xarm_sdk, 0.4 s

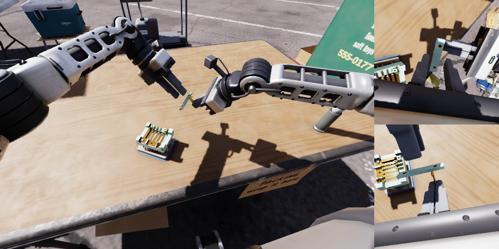R 489 -154 146, 52 45 -72, 76 -64 15, 0. L 507 -99 188, -34 -59 -73, -56 -50 66, 27. Base. Head -15 49. Camera 115 -20 496, 63 -17 -75, -26 -97 0
right.set_servo_cartesian([488.6, -153.9, 146.2, 168.5, -42.4, 57.6])
right.set_gripper_position(3)
left.set_servo_cartesian([507.3, -98.7, 188.2, 137.9, -9.0, -40.3])
left.set_gripper_position(212)
base.move(0.0, 0.0, 0.0)
head.move(-15.1, 49.0)

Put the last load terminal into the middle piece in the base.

right.set_gripper_position(13)
left.set_servo_cartesian([499.4, -110.3, 175.5, 137.7, -8.5, -40.3])
base.move(0.0, -0.1, 0.0)
